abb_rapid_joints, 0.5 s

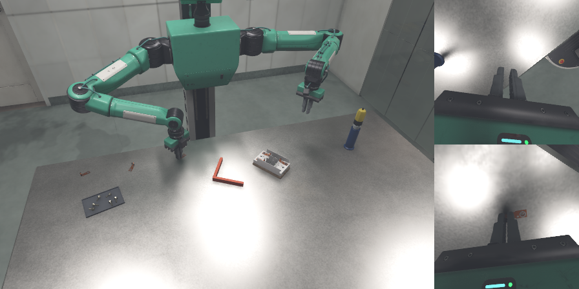R joints 82 52 -103 124 -105 77 38, 444 -210 17, -1 0 -100, -59 81 0, 4. L joints 84 81 -83 125 90 -92 -11, 434 401 153, 0 0 -100, -81 -58 1, 11. Torso joints 555. Base. Camera 1457 -287 943, -74 19 -65, 25 97 -1
T_ROB_R: MoveAbsJ [82.0,51.8,-102.9,124.3,-105.0,77.2,38.4], vmax, fine, tool0;
T_ROB_R: g_MoveTo 4.3;
T_ROB_L: MoveAbsJ [84.3,81.2,-82.5,125.1,90.4,-92.0,-10.7], vmax, fine, tool0;
T_ROB_L: g_MoveTo 10.7;
Set_torso [555.0];
Set_base [0.0,0.0,0.0];

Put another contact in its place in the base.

Set_base [0.0,0.1,0.0];
